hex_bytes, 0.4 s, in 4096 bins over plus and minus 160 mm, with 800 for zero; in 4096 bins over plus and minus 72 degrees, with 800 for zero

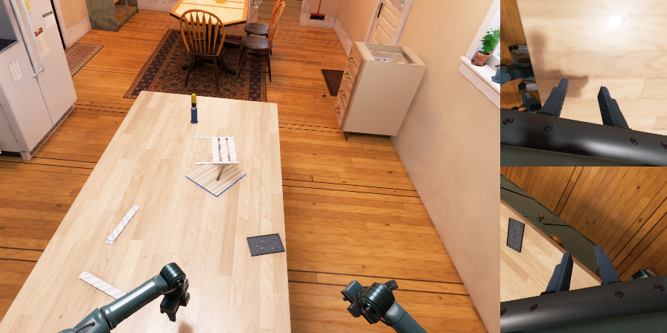R 396 941 502, 5 91 41, 69 27 -68, 35. L -150 1102 537, 0 100 0, 27 0 96, 47. Base. Camera 1180, 6 64 76, 100 -9 0

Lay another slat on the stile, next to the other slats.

800800800800800800AE780080080080080080093C7F1B5C7BF
